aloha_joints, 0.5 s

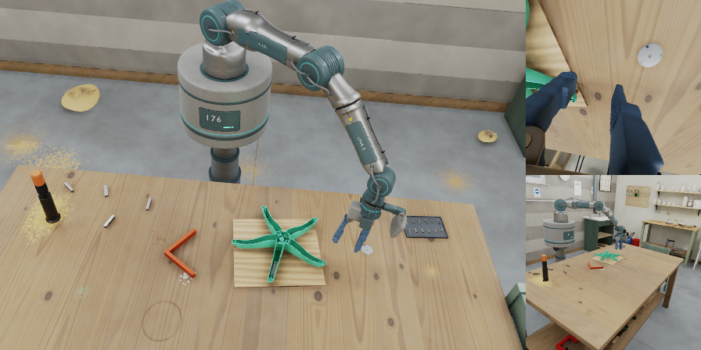R joints -49 81 56 -26 42 85, 546 489 67, 26 -15 -95, 29 96 -7, 56. Torso joints 368. Base. Camera 1497 188 1283, -71 -1 -70, -7 100 6
[-0.861, 1.418, 0.983, -0.449, 0.729, 1.480, 0.63, 0.368, 0.000, 0.000, 0.000]

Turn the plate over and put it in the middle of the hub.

[-0.859, 1.458, 0.877, -0.269, 0.760, 1.686, 0.63, 0.368, 0.000, 0.000, 0.000]
